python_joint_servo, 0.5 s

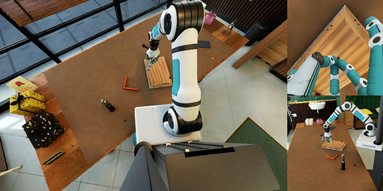R joints -4 43 95 -1 42 102, 627 42 85, -1 -1 -100, -13 -99 1, 1, tips 0 -6 143, 89 -29 145, 7 7 144, -6 7 145, -89 -29 145. Torso joints 675. Base. Camera 0 182 836, 38 -4 -93, -10 -100 0
arm.servo_j([-0.076, 0.752, 1.659, -0.012, 0.735, 1.781])
arm.gripper.move(0.001)
arm.move_thumb(0.000, -0.006, 0.143)
arm.move_index(0.089, -0.029, 0.145)
arm.move_middle(0.007, 0.007, 0.144)
arm.move_ring(-0.006, 0.007, 0.145)
arm.move_little(-0.089, -0.029, 0.145)
torso.move(0.675)
base.move(0.000, 0.000, 0.000)

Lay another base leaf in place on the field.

arm.servo_j([-0.147, 0.812, 1.596, 0.003, 0.732, 1.658])
arm.gripper.move(0.000)
arm.move_thumb(0.000, -0.003, 0.142)
arm.move_middle(0.003, 0.004, 0.142)
arm.move_ring(-0.003, 0.004, 0.142)
